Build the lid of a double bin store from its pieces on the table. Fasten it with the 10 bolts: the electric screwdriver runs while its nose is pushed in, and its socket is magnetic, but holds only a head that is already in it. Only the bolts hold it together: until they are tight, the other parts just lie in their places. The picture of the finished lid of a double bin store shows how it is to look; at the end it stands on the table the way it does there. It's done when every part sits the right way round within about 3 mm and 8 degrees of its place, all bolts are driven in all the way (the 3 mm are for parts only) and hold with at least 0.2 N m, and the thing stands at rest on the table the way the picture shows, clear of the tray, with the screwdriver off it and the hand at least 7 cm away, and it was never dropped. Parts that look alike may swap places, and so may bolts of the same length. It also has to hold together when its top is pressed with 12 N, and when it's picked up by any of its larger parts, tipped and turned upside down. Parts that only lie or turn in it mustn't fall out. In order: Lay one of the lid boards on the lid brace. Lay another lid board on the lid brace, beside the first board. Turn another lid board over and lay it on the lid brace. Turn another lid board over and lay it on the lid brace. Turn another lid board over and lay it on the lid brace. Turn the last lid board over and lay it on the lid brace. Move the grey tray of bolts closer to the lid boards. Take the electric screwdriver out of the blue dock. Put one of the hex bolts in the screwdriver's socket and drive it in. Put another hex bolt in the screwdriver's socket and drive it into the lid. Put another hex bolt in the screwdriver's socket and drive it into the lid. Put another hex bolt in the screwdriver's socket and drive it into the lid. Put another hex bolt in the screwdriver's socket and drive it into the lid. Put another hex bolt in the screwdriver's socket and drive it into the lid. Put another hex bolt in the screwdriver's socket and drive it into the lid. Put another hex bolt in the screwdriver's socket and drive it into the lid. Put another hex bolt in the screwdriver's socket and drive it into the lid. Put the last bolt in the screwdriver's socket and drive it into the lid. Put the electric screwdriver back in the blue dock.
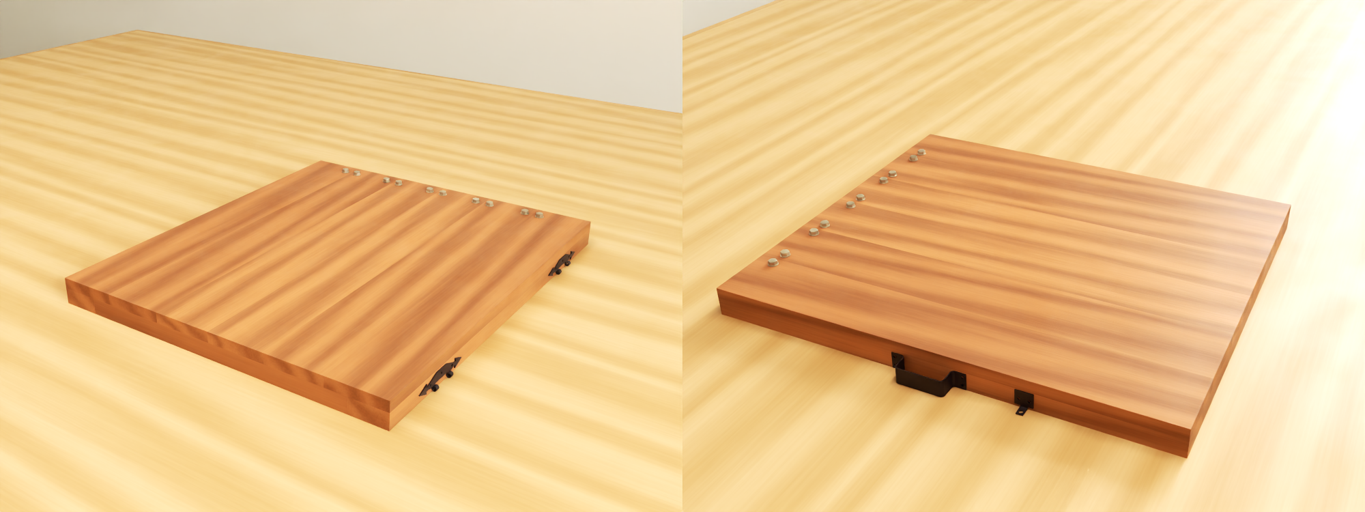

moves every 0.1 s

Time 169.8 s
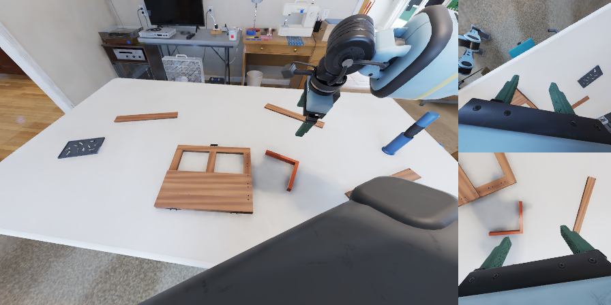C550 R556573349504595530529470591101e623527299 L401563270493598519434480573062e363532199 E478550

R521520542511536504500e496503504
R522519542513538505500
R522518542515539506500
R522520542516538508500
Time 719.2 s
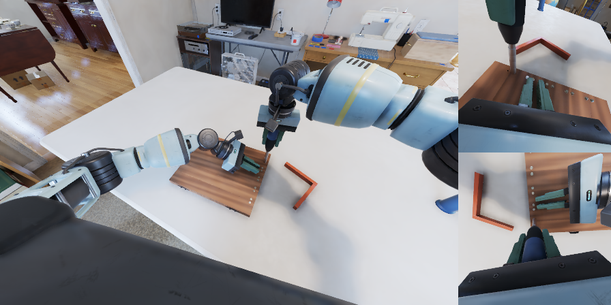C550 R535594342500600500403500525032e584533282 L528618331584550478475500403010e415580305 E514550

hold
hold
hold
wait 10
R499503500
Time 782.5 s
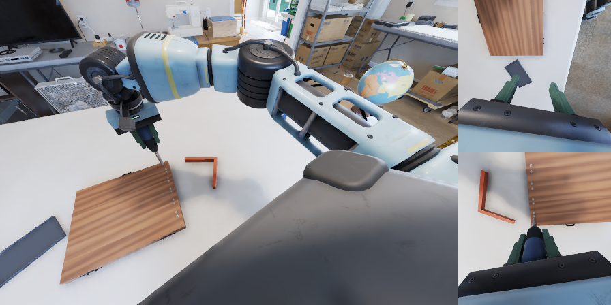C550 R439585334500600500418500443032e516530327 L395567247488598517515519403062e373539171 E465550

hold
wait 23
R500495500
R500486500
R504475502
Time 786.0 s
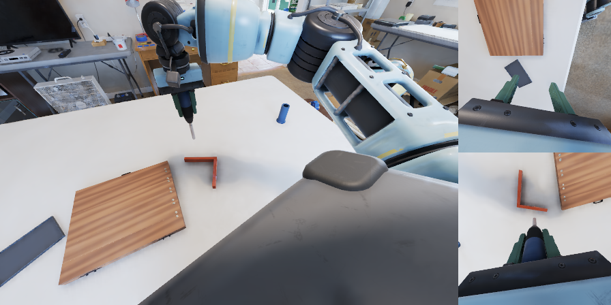C550 R471569353500600500406500465032e544522337 L395566247488598517515519403062e373539171 E465550

R545498527500514500500
R545499527500514500500
R544499527500514500500
R543499527500515500500
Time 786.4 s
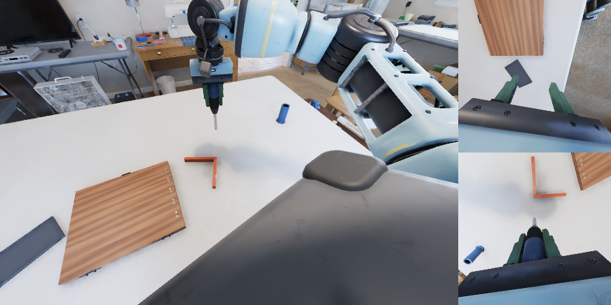C550 R491569365499600500401499486032e561523339 L395566247488598517515519403062e373539171 E465550

R543499528500516499500e530500498
R543499528500516499500
R544499527500516500500
R545499526500516500500
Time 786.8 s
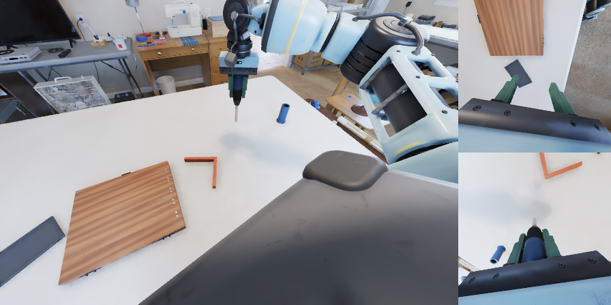C550 R510569377500600500401500511032e574524337 L395566247488598517515519403062e373539171 E465550

R545499526500515500500
R545499527501515500500
R544499526501515500500e519500495
R543498526500515500500
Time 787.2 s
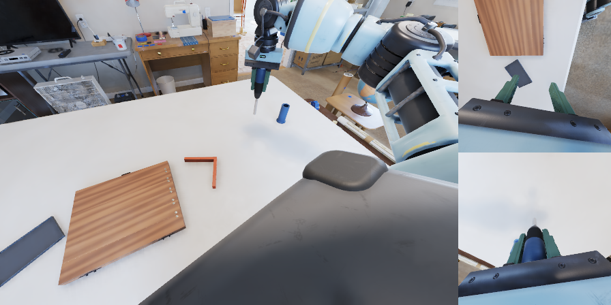C550 R530569389499600500406499533032e584526335 L395566247488598517515519403062e373539171 E465550

R542497526500514500500
R542498526500514499500
R543499526500513499500
R544499526500512500500
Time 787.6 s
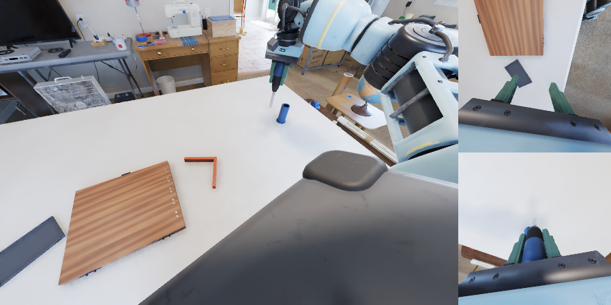C550 R549569400500600500415500552032e587526334 L395566247488598517515519403062e373539171 E465550

R544499528501511500500
R540499527501509499500
R532499523500507499500
R525499518500505499500
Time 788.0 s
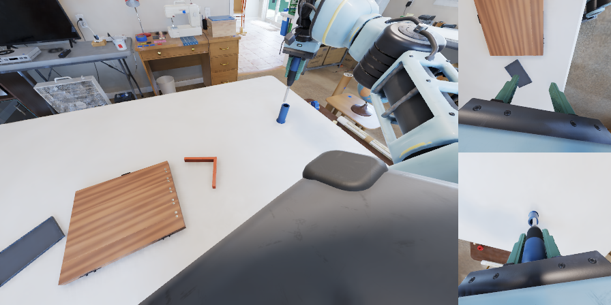C550 R566568411500600499422500563032e582526336 L395566247488598517515519403062e373539171 E465550

R518499513501503500500
R512499508501502500500
hold
R501499501
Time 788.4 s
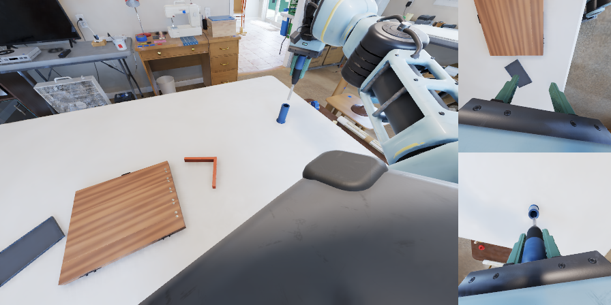C550 R570568414500600500424500565032e576526337 L395566247488598517515519403062e373539171 E465550

hold
hold
hold
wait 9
R498502498
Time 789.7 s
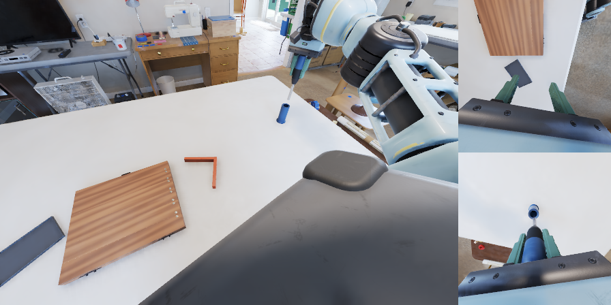C550 R570568414500600500424500565032e575526337 L395566247488598517515519403062e373539171 E465550

R496507495
R496514494
R498520496
R499524498
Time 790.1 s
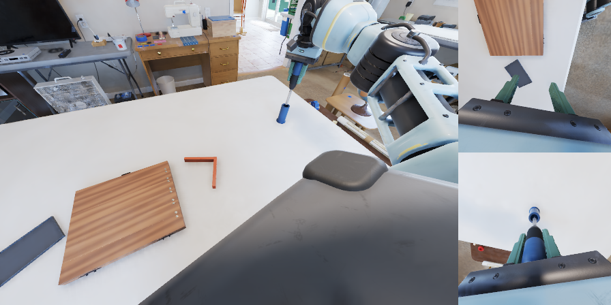C550 R569575412500600500424500565032e582529336 L395566247488598517515519403062e373539171 E465550

R500526500
R500526501
R501527500
R500525499e504507499
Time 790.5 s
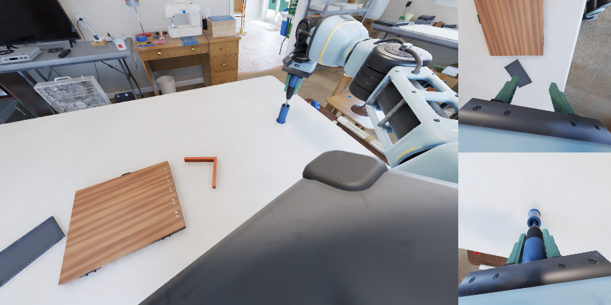C550 R569587412500600500424500565032e584534336 L395566247488598517515519403062e373539171 E465550

R500522499
R499515499
R499510500
R500507500
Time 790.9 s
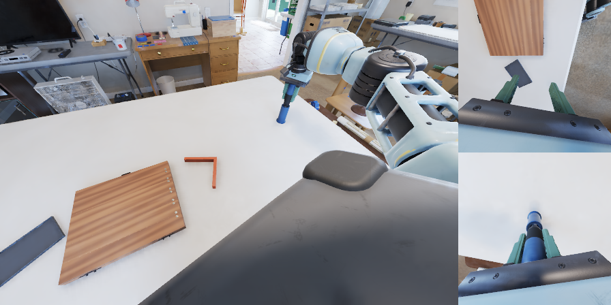C550 R569595412500600500424500565032e585537336 L395566247488598517515519403062e373539171 E465550

R500505500
R500503500
hold
R500501501
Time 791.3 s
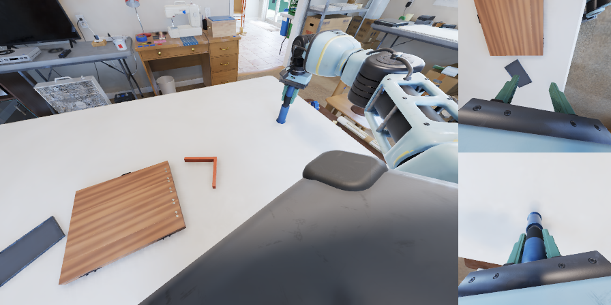C550 R569596412500600500424500565032e585538336 L395566247488598517515519403062e373539171 E465550

hold
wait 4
R500501501500500500524
hold
hold
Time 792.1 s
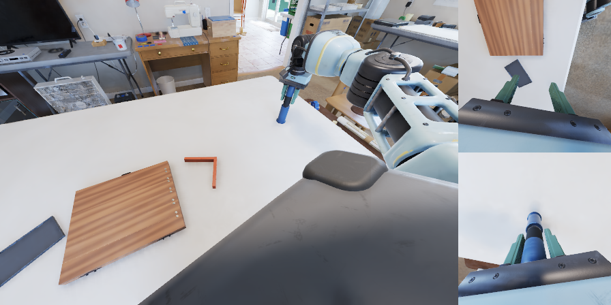C550 R569596412500600500424500565047e584538336 L395566247488598517515519403062e373539171 E465550

hold
hold
R500495500
R500487500
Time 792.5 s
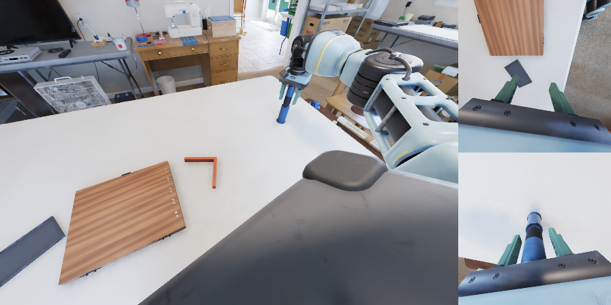C550 R569596412500600500424500565056e584537336 L395566247488598517515519403062e373539171 E465550

R499478500
R500471500
R500468500
R500467499
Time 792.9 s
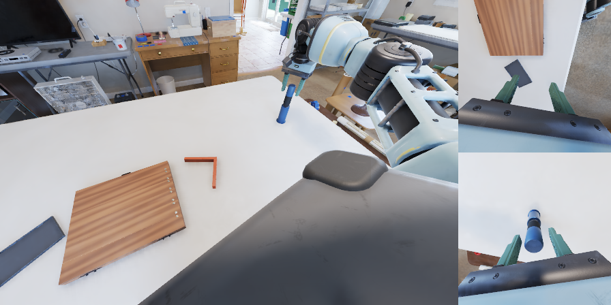C550 R569584412500600500424500565056e584533336 L395566247488598517515519403062e373539171 E465550

R500468500
R500469500
R500476500
R500484500
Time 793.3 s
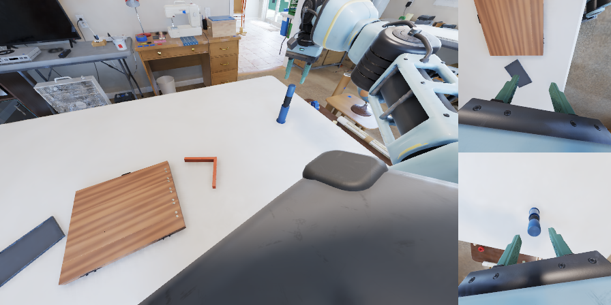C550 R569571412500600500424500565056e581527336 L395566247488598517515519403062e373539171 E465550

R500492500
hold
hold
hold
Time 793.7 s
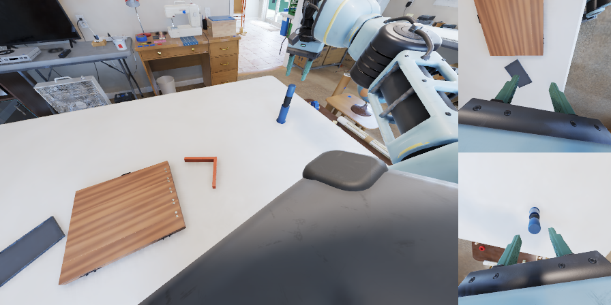C550 R569569412500600500424500565056e580526336 L395566247488598517515519403062e373539171 E465550

hold
hold
hold
hold
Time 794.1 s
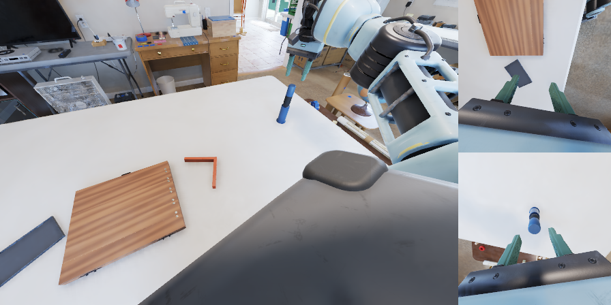C550 R569569412500600500424500565056e580526336 L395566247488598517515519403062e373539171 E465550

hold
hold
hold
hold
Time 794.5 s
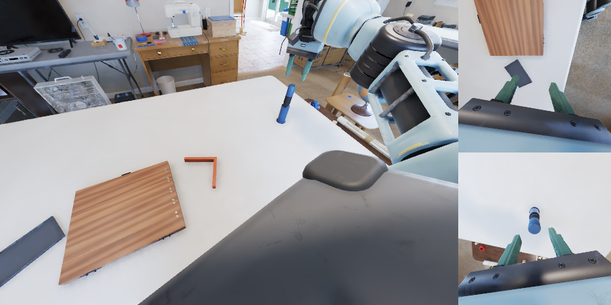C550 R569569412500600500424500565056e580526336 L395566247488598517515519403062e373539171 E465550

done
